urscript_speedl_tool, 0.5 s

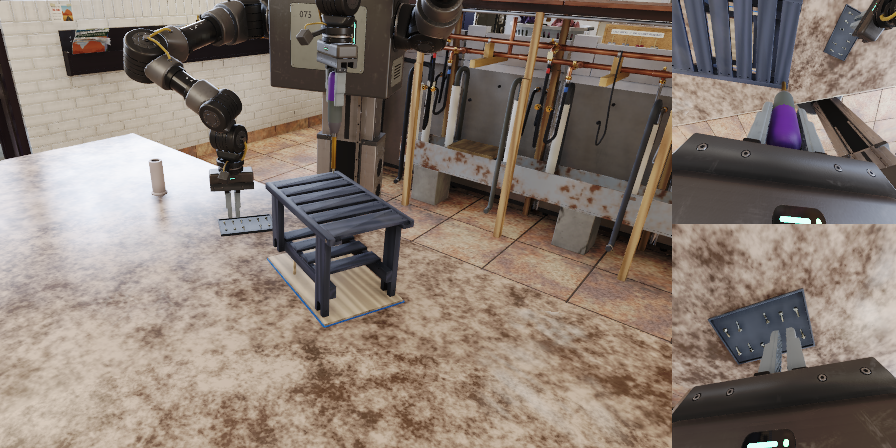R -257 580 1232, 0 100 0, -97 0 -23, 9. L 5 247 1140, 0 100 -1, -42 0 91, 33. Base. Camera 624, 1 44 90, 100 -3 0

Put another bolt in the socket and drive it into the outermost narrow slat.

speedl(in_tool([0.000, 0.000, 0.000, 0.00, 0.00, 0.00]), a=5) # right
rq_move(233) # right
speedl(in_tool([0.000, -0.004, 0.000, 0.00, 0.00, 0.00]), a=5) # left
rq_move(255) # left
set_base([0.000, 0.000, 0.000])
